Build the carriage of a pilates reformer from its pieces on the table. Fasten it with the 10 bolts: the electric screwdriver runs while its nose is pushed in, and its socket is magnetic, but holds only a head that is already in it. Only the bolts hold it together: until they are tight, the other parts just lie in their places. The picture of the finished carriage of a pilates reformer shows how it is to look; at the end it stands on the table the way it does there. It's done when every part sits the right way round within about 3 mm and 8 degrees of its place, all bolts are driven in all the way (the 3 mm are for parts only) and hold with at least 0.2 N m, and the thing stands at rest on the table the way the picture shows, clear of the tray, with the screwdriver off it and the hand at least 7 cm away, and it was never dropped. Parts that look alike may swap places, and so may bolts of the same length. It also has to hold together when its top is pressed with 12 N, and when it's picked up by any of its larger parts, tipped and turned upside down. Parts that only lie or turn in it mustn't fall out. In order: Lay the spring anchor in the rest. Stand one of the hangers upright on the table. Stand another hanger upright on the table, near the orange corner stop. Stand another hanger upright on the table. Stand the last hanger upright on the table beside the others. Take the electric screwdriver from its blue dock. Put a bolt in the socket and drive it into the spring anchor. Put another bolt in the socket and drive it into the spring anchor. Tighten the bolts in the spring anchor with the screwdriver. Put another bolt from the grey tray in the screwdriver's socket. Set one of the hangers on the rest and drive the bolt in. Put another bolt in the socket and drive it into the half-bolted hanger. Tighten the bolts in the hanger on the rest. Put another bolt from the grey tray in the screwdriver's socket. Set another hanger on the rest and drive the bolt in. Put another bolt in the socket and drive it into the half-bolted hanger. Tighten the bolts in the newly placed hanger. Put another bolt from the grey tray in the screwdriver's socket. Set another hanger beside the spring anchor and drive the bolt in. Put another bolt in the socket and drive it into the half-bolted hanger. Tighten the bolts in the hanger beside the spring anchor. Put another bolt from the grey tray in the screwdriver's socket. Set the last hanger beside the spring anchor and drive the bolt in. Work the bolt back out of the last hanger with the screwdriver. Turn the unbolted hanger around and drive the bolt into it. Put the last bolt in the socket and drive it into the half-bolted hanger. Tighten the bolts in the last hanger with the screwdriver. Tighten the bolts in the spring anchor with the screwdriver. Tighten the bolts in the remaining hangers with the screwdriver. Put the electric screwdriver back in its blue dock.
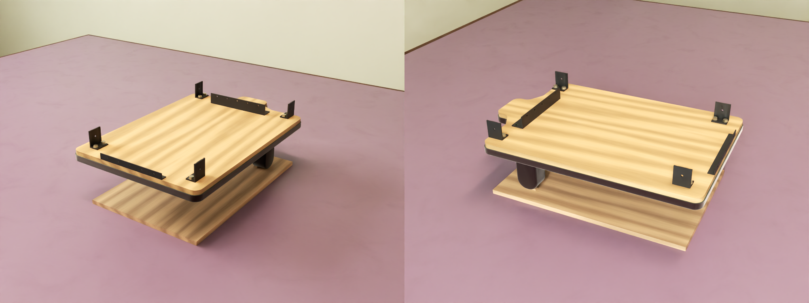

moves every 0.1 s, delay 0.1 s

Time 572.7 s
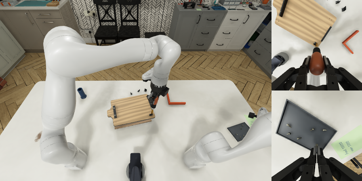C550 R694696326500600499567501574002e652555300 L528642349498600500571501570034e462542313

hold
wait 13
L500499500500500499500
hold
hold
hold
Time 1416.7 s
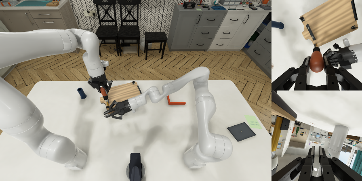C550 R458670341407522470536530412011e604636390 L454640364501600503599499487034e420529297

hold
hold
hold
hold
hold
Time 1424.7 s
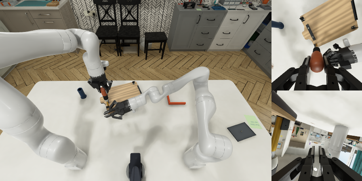C550 R458670341407522470536530412011e604636390 L454640364501600503599499487034e420529297

hold
hold
hold
hold
hold
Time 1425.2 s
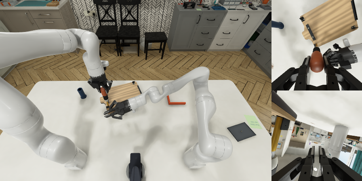C550 R458670341407522470536530412011e604636390 L454640364501600503599499487034e420529297

hold
hold
hold
hold
hold
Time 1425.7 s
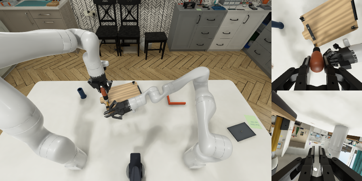C550 R458670341407522470536530412011e604636390 L454640364501600503599499487034e420529297

hold
hold
hold
hold
hold
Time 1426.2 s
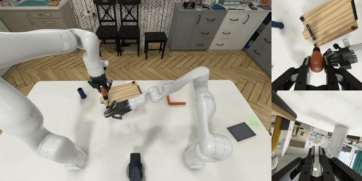C550 R458670341407522470536530412011e604636390 L454640364501600503599499487034e420529297

hold
hold
hold
hold
hold
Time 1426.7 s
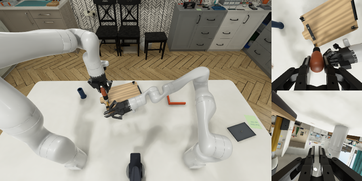C550 R458670341407522470536530412011e604636390 L454640364501600503599499487034e420529297

hold
hold
hold
hold
hold
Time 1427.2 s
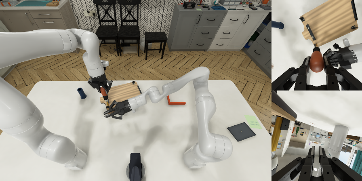C550 R458670341407522470536530412011e604636390 L454640364501600503599499487034e420529297

L500501500
L500506500
L500507501
hold
L500502500
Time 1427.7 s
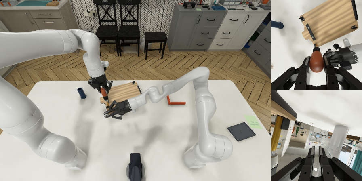C550 R458670341407522470536530412011e604636390 L454641364501600503599499487034e421529298

L500498500
L500497499
L500497500
L500497500
hold
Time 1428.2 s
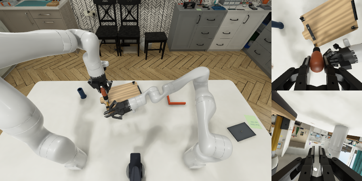C550 R458670341407522470536530412011e604636390 L454641364501600504599499487034e420529297

hold
hold
hold
hold
hold
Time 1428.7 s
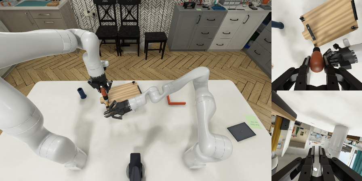C550 R458670341407522470536530412011e604636390 L454640364501600504599499487034e420529297

hold
hold
hold
hold
hold
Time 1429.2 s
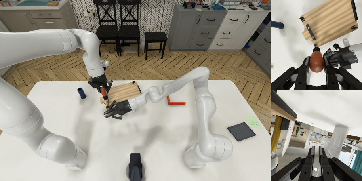C550 R458670341407522470536530412011e604636390 L454640364501600504599499487034e420529297

hold
hold
hold
hold
hold
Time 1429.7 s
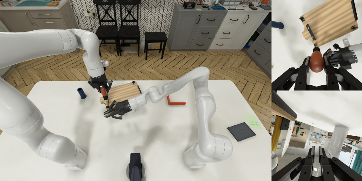C550 R458670341407522470536530412011e604636390 L454640364501600504599499487034e420529297

hold
hold
hold
hold
hold
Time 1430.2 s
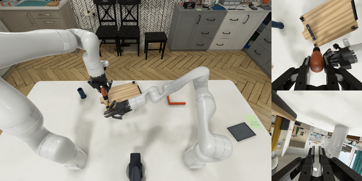C550 R458670341407522470536530412011e604636390 L454640364501600504599499487034e420529297

hold
hold
hold
hold
hold
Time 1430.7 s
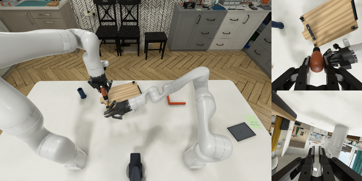C550 R458670341407522470536530412011e604636390 L454640364501600504599499487034e420529297

hold
hold
hold
hold
hold
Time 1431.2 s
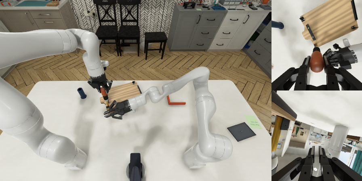C550 R458670341407522470536530412011e604636390 L454640364501600504599499487034e420529297

hold
hold
hold
hold
hold
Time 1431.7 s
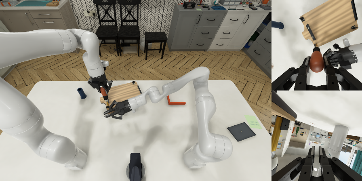C550 R458670341407522470536530412011e604636390 L454640364501600504599499487034e420529297

hold
hold
hold
hold
hold
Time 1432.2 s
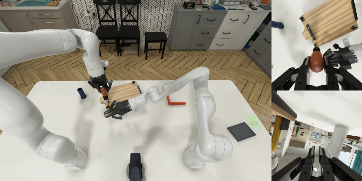C550 R458670341407522470536530412011e604636390 L454640364501600504599499487034e420529297

hold
hold
hold
hold
hold
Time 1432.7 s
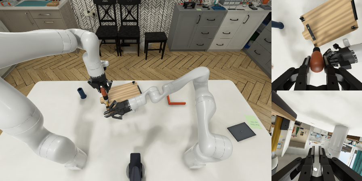C550 R458670341407522470536530412011e604636390 L454640364501600504599499487034e420529297

hold
hold
hold
hold
hold
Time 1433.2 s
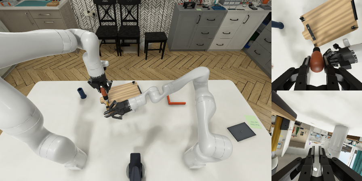C550 R458670341407522470536530412011e604636390 L454640364501600504599499487034e420529297

hold
hold
hold
hold
hold
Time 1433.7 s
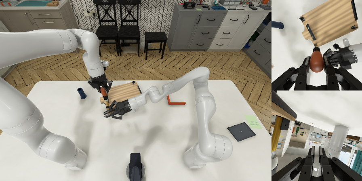C550 R458670341407522470536530412011e604636390 L454640364501600504599499487034e420529297

hold
hold
hold
hold
hold
